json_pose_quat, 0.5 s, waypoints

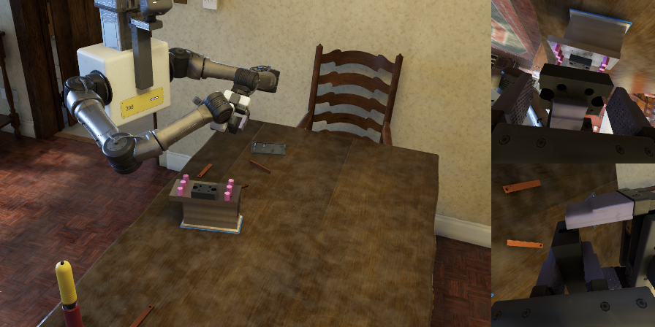R 478 40 273, -37 61 -70, -13 71 69, 24. L 473 59 275, 13 -71 -69, 92 35 -18, 94. Base. Camera 1512 -1136 1046, -54 67 -51, 77 64 4
{"right": {"position": [0.478, 0.040, 0.273], "rotation": [0.148, 0.132, -0.913, -0.356], "gripper": 0.024}, "left": {"position": [0.473, 0.059, 0.275], "rotation": [0.270, 0.494, 0.775, -0.288], "gripper": 0.094}, "base": [0.000, 0.000, 0.000]}

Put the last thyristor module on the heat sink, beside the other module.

{"right": {"gripper": 0.010}, "left": {"position": [0.475, 0.053, 0.267], "rotation": [0.269, 0.495, 0.776, -0.284], "gripper": 0.063}}
